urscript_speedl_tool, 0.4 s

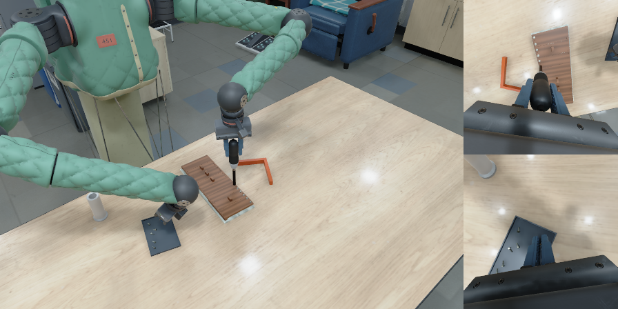R -244 914 758, -43 87 25, 53 1 85, 6. L -12 754 898, 0 100 0, -99 0 -14, 32. Base. Camera 1693, -2 65 76, 100 2 0

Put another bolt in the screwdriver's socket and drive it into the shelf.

speedl(in_tool([0.024, -0.004, -0.028, -0.40, -0.07, 0.74]), a=5) # right
rq_move(255) # right
speedl(in_tool([-0.001, -0.001, 0.012, 0.00, 0.00, 0.00]), a=5) # left
rq_move(255) # left
set_base([0.000, 0.000, 0.000])
